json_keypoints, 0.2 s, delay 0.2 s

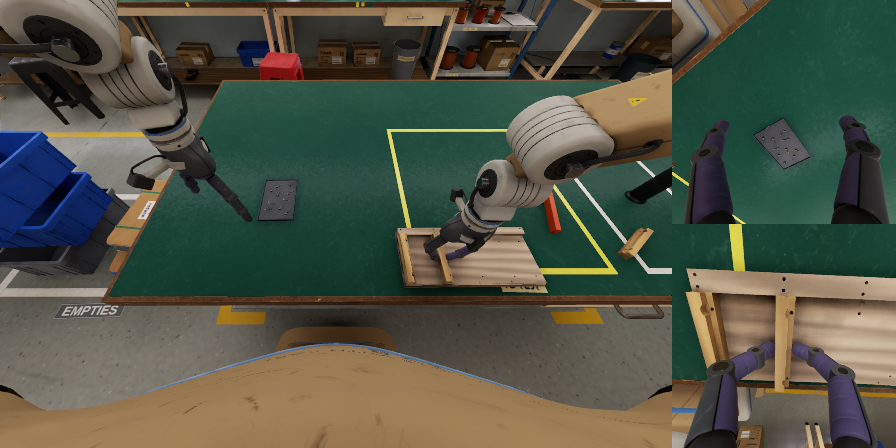R 317 -245 32, -1 0 -100, 1 -100 0, 18, tips 0 -18 145, 0 17 146. L 388 240 141, 0 0 -100, 50 87 0, 126, tips 0 74 146, 0 -74 147. Base. Head 0 57. Camera 101 0 501, 54 0 -84, 0 -100 0
{"right": {"points": [318.0, -245.7, 151.7, 316.9, -226.3, 31.8, 317.4, -264.3, 31.6], "thumb": [0.0, -18.1, 145.4], "index": [0.0, 16.6, 145.8]}, "left": {"points": [388.8, 240.2, 260.6, 424.7, 303.3, 140.4, 351.9, 176.6, 140.9], "thumb": [0.0, 74.2, 146.3], "index": [0.0, -73.9, 147.1]}, "base": [0.0, 0.0, 0.000], "head": [0.001, 0.996]}

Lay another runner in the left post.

{"right": {"points": [317.4, -245.7, 159.1, 316.2, -220.0, 39.2, 316.8, -270.9, 39.1], "thumb": [0.0, -24.3, 146.4], "index": [0.0, 23.5, 146.4]}, "left": {"points": [388.5, 240.2, 260.8, 424.5, 303.3, 140.5, 351.7, 176.6, 141.1], "index": [0.0, -73.3, 147.1]}, "base": [0.0, 0.1, 0.000]}
